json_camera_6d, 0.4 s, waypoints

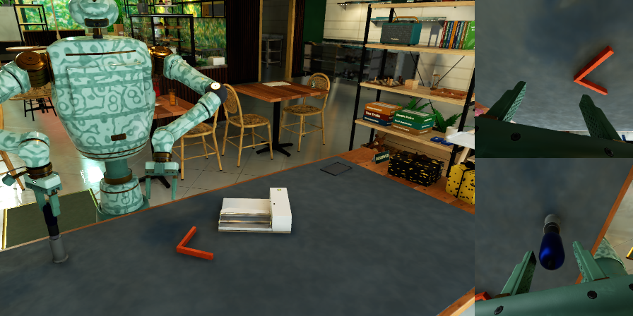R -591 161 1054, 0 92 38, -88 -18 44, 56. L -274 136 1200, -1 99 -12, 100 1 -4, 80. Base. Camera 1505, 0 -92 -39
{"right": {"position": [-0.591, 0.161, 1.054], "rotation": [-0.474, 0.336, -0.814, -0.880, -0.179, 0.439], "gripper": 0.056}, "left": {"position": [-0.274, 0.136, 1.200], "rotation": [0.042, 0.125, 0.991, 0.999, 0.009, -0.044], "gripper": 0.080}, "base": [0.000, 0.000, 0.000]}

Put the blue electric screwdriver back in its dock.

{"right": {"position": [-0.591, 0.110, 1.033], "rotation": [-0.474, 0.336, -0.814, -0.880, -0.180, 0.439], "gripper": 0.060}, "left": {"position": [-0.274, 0.136, 1.200], "rotation": [0.042, 0.125, 0.991, 0.999, 0.009, -0.044], "gripper": 0.080}, "base": [0.000, 0.000, 0.000]}
